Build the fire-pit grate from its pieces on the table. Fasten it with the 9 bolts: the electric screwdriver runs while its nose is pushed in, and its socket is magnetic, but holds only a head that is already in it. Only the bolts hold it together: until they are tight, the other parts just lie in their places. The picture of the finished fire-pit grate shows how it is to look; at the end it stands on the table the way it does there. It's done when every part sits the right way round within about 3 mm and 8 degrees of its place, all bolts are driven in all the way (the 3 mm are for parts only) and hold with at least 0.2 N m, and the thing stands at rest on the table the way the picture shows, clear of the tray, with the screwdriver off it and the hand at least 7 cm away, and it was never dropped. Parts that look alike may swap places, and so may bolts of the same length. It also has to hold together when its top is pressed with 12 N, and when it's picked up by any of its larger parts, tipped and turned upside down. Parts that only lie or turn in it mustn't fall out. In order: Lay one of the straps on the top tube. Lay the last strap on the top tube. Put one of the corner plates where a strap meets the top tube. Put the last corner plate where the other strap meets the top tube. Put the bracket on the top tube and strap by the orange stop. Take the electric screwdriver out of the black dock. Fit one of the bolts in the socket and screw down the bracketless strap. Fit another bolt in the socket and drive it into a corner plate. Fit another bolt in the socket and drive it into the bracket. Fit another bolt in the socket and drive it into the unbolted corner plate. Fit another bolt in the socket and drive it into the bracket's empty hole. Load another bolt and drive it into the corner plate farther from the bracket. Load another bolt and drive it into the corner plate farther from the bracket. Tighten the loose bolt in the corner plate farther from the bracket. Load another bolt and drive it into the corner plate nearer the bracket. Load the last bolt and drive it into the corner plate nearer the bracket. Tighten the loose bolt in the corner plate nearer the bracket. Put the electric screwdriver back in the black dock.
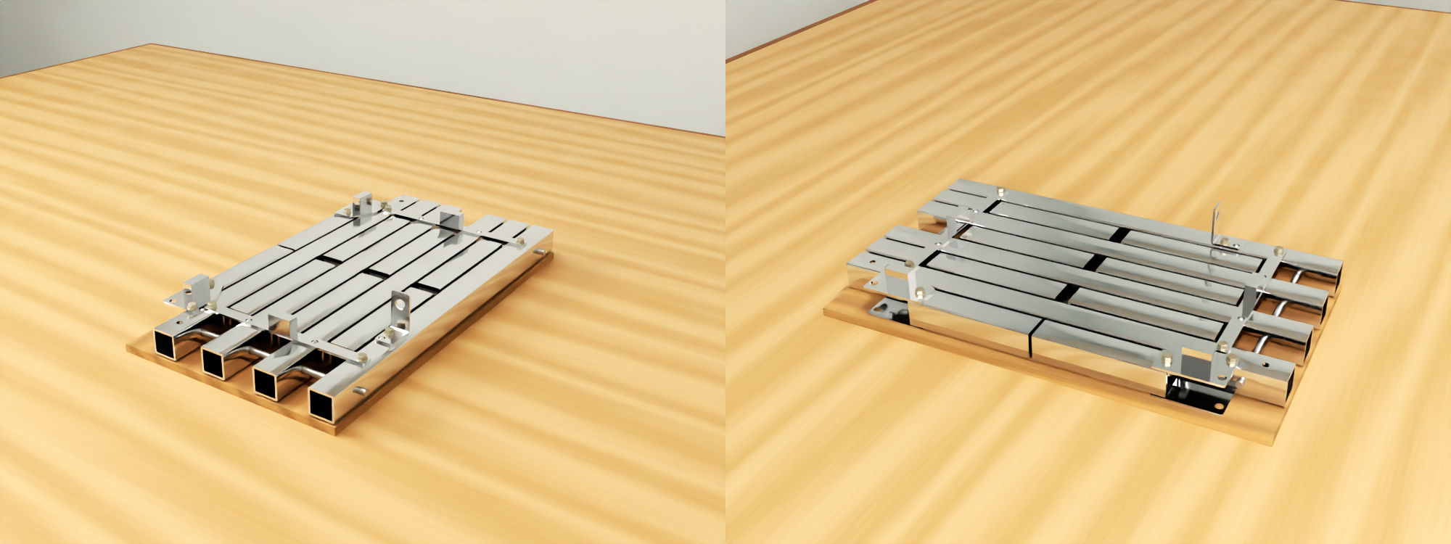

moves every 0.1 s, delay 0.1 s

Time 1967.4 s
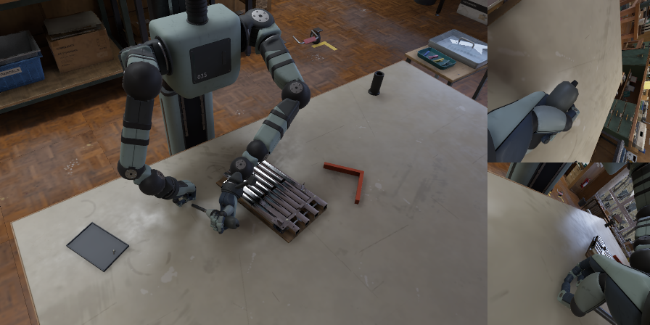C545 R461739437504600496568500574000t515533590i516544591m506537553r492536548e446630441 L484721401437480425480411540000t531445585i516472562m505473561r492476556e546681500

hold
Lm500490486
hold
Lt497494497
hold
hold
hold
Li502492483r499488489
hold
hold
hold
hold
Lt498493496
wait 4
Lm499490486
Lt498493495
hold
hold
hold
Lm500490486
hold
Lm501490486r500488488
Li502492483
hold
hold
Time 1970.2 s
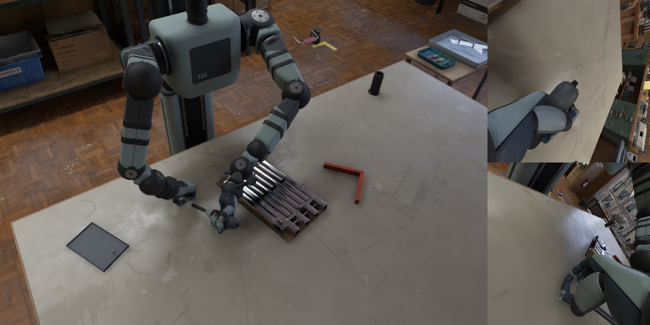C545 R461739437504600496568500574000t515533590i516544591m506537553r492536548e446630441 L484721401437480425480411540000t531445585i516472562m505473561r493476556e546681500

hold
Lr499488489
hold
hold
Lt497494496r498488489
hold
hold
hold
Rt501502499
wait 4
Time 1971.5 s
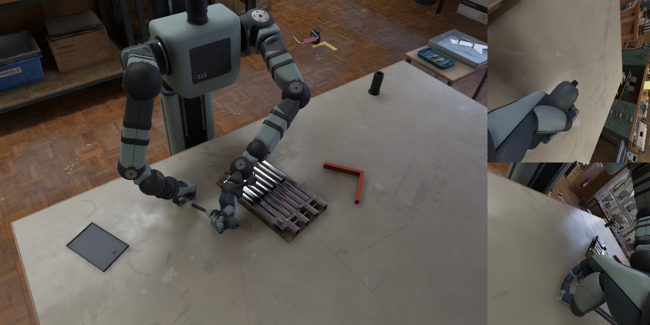C545 R461739437504600496568500574000t515533590i516544591m506537553r492536548e446630441 L484721401437480425480411540000t531445585i516472562m505473561r493476556e546681500

Lt498494497m499490486
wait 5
Rt500503500 Lm500490486
hold
hold
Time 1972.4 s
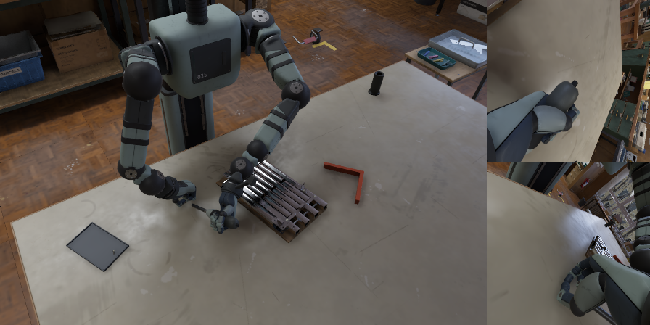C545 R461739437504600496568500574000t515533590i516544591m506537553r492536548e446630441 L484721401437480425480411540000t531445586i516472562m504473561r493476556e546681500

Ri501495496 Lm501490487
hold
Li502492482
Lt497494496m500490486
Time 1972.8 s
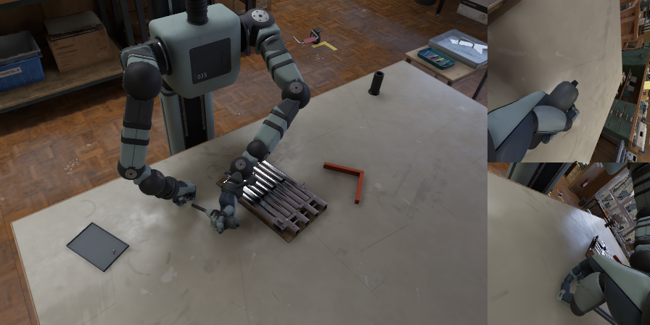C545 R461739437504600496568500574000t515534591i516544591m506537553r492536548e446630441 L484721401437480425480411540000t531445585i516472562m505473561r493476556e546681500

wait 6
Rt499502499
hold
Lr499488488
hold
L498499503
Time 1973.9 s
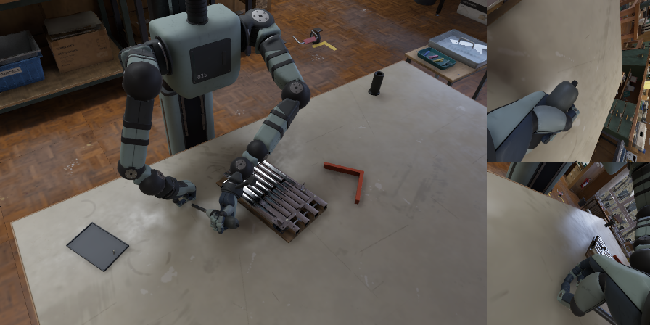C545 R461739437504600496568500574000t515533590i516544591m506537553r492536548e446630441 L484721401437480425480411540000t531445585i516472562m505473561r493476556e546681500

L494500506
L491502509t498495497
L490503510
L492503509
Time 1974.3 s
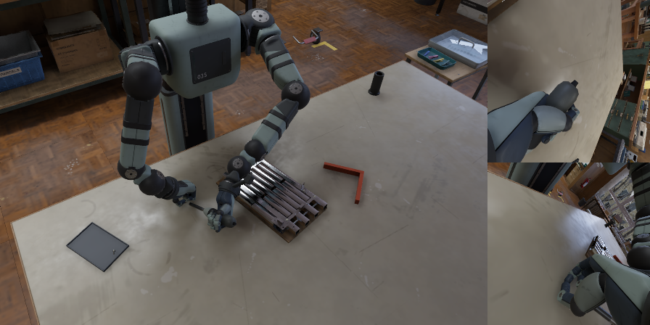C545 R461739437504600496568500574000t515533590i516544591m506537553r492536548e446630441 L481722404437480425480411540000t531445585i516472562m505473561r493476556e546682500

L493502507
L494501506
L495501505
L496500505e498506502
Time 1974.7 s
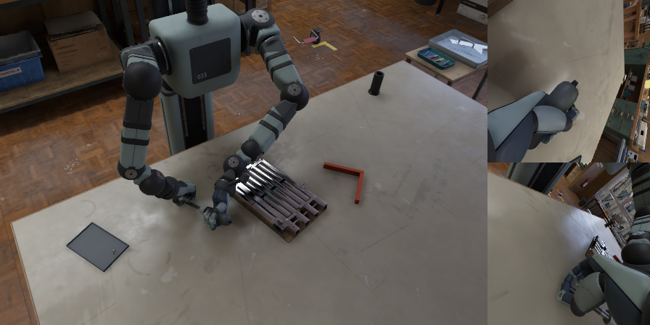C545 R461739437504600496568500574000t515533590i516544591m506537553r492536548e446630441 L478723405437480425480411541000t531445585i516472562m505473561r493476556e545683500

L495500506r499488489
L494500507
Ri501496497 L493499507
L493499507t497494497
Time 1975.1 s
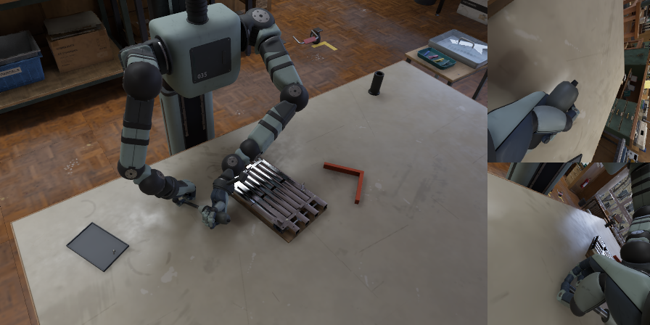C545 R461739438504600496568500574000t516533590i516543590m506537553r492536548e446630440 L477723407437480425480411541000t531445585i516472562m505473561r493476556e545684501

L493499506
L494499506
L494499505
Ri500497499 L495500505
